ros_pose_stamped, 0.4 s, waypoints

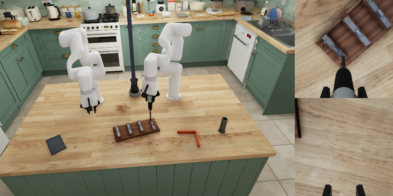R 380 -289 165, 1 0 -100, 24 -97 0, 30. L 378 109 231, 3 -3 -100, -48 -88 1, 34. Camera 1444 44 1028, -80 4 -60, 7 100 -3
right_pose: {position: {x: 0.3796, y: -0.2885, z: 0.1655}, orientation: {x: 0.993, y: 0.119, z: 0.004, w: 0.002}}
right_gripper: {position: 0.0300}
left_pose: {position: {x: 0.3782, y: 0.1092, z: 0.2311}, orientation: {x: 0.968, y: -0.249, z: 0.018, w: 0.011}}
left_gripper: {position: 0.0342}

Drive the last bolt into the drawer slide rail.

left_pose: {position: {x: 0.3782, y: 0.1094, z: 0.2279}, orientation: {x: 0.968, y: -0.249, z: 0.018, w: 0.010}}
left_gripper: {position: 0.0002}
